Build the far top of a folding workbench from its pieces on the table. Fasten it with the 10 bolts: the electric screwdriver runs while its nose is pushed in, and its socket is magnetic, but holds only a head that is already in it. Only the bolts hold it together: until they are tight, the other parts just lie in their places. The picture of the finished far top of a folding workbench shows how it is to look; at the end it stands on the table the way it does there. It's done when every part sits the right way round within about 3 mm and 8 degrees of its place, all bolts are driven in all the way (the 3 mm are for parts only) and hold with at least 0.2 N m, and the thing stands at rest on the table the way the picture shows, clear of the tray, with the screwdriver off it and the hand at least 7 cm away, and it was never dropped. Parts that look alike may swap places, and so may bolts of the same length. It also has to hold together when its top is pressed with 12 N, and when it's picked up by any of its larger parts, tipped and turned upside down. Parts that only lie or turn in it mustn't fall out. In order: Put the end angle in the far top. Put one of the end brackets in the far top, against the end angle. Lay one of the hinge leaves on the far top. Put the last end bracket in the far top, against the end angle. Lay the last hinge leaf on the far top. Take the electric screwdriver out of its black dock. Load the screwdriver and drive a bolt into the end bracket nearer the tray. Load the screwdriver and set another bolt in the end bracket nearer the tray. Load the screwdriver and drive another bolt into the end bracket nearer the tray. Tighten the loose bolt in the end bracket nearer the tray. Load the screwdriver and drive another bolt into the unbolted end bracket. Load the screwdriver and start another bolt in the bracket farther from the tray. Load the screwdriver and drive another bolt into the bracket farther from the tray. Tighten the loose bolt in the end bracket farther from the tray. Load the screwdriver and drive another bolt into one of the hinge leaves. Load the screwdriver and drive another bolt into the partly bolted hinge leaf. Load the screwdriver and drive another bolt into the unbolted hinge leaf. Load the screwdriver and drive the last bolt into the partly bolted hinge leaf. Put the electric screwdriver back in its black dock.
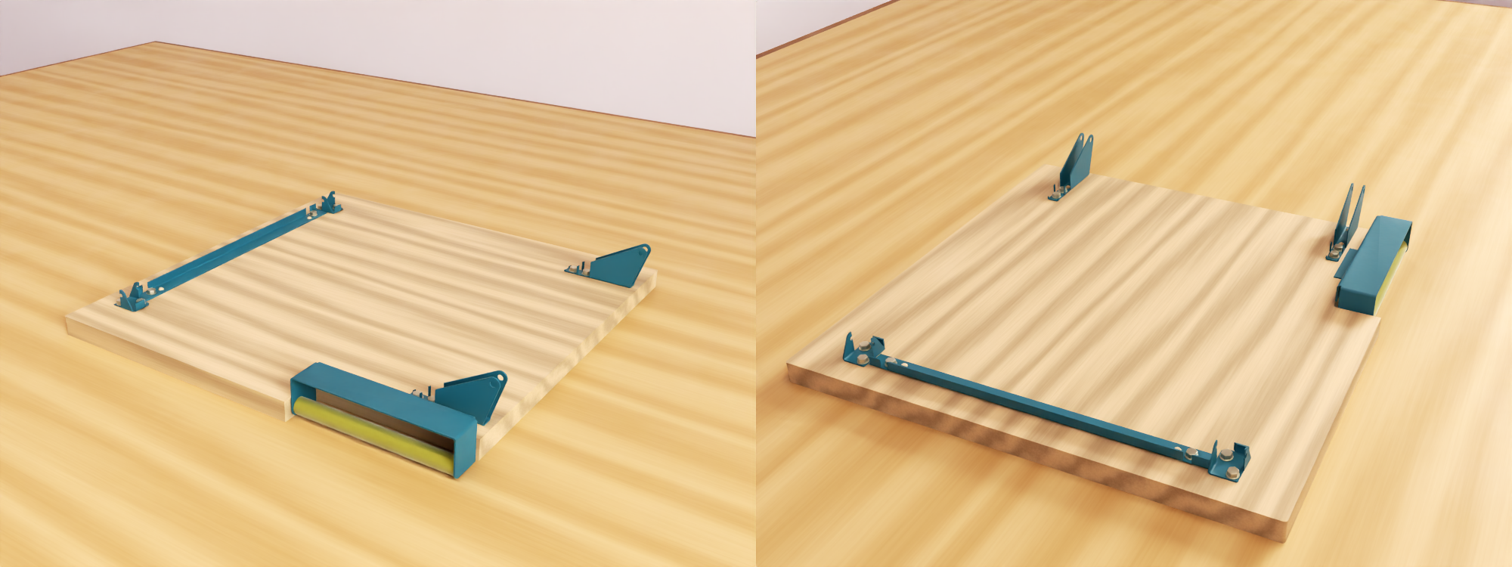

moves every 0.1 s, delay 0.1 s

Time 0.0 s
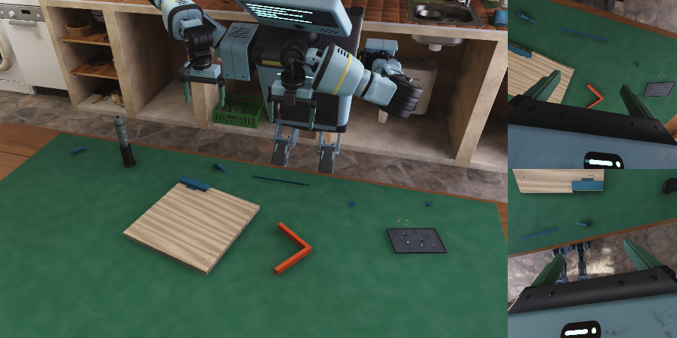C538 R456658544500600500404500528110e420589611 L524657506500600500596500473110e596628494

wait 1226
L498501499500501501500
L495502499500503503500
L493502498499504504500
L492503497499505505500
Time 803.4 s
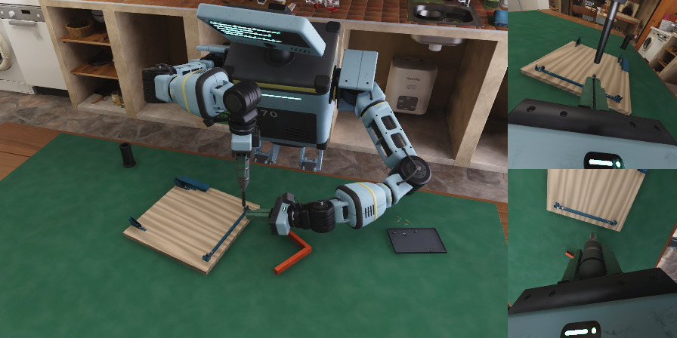C538 R489665460496600501500499600035e431624507 L491705460406522527527498596002e611686480

R504507500
R504508500
R503507501
R501505501
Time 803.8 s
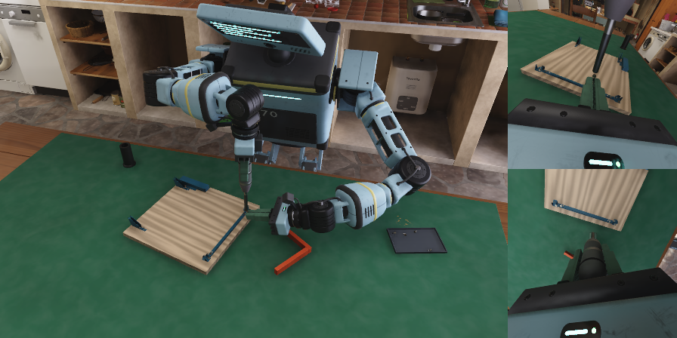C538 R490669460496600501500499600035e432625506 L491705460406522527527498596002e611686480

R500503500
R501502499
hold
hold
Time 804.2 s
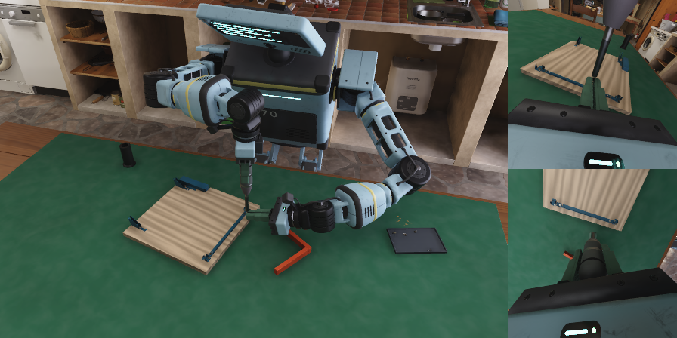C538 R491670460496600501500499600035e432626506 L491705460406522527527498596002e611686480

hold
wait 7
L500500500500500500514
L500500500500500500507
hold
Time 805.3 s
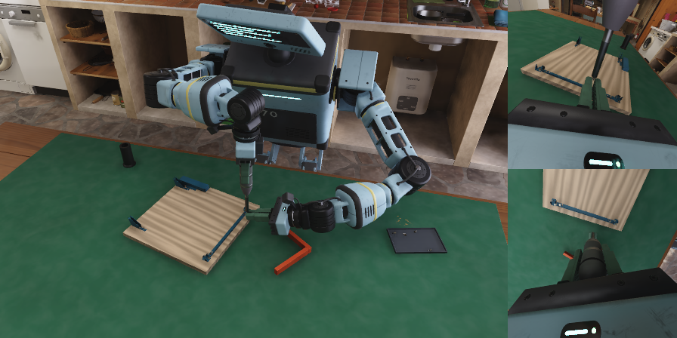C538 R491670460496600501500499600035e432626506 L491705460406522527527498596012e611686480

hold
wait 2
R500497500
R500493500
R501490500
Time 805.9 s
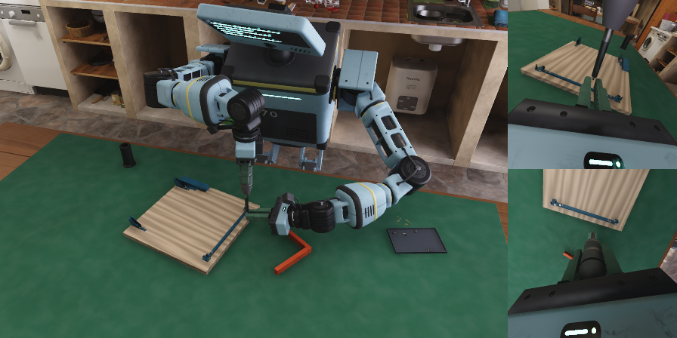C538 R491670460496600501500499600035e432626506 L491705460406522527527498596008e611686480

R500490500
R500492500
hold
hold
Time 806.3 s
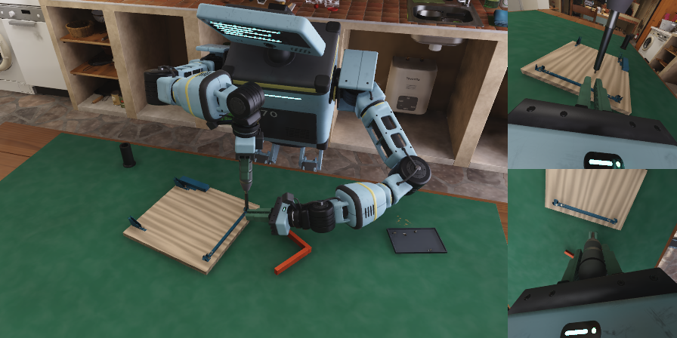C538 R491666460496600501500499600035e433625506 L491705460406522527527498596008e611686480

hold
hold
hold
hold
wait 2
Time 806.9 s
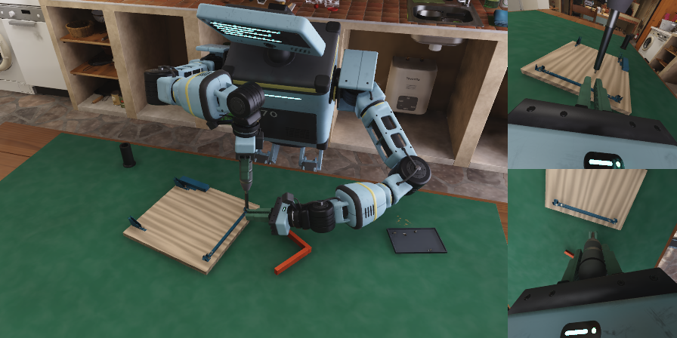C538 R491666460496600501500499600035e433625506 L491705460406522527527498596008e611686480

hold
hold
hold
hold
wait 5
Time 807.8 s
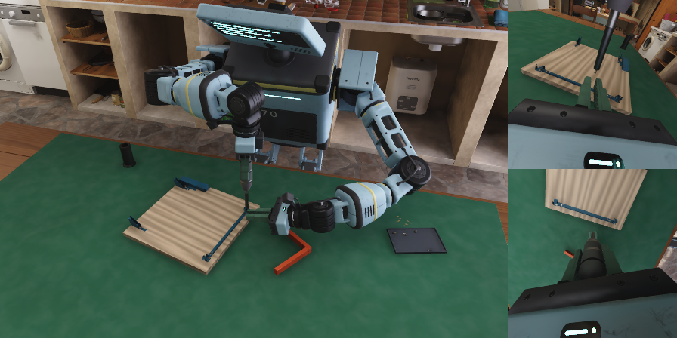C538 R491666460496600501500499600035e433625506 L491705460406522527527498596008e611686480

hold
hold
hold
hold
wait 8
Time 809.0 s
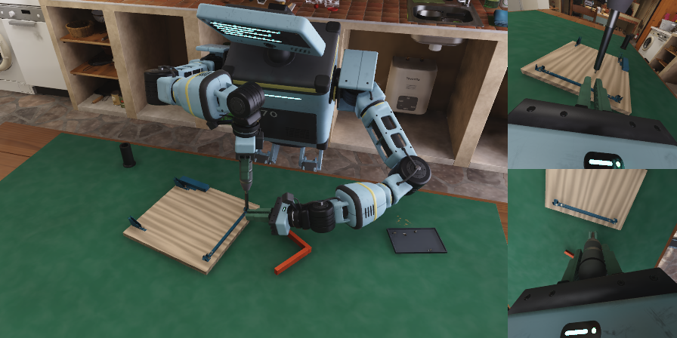C538 R491666460496600501500499600035e433625506 L491705460406522527527498596008e611686480

hold
hold
hold
hold
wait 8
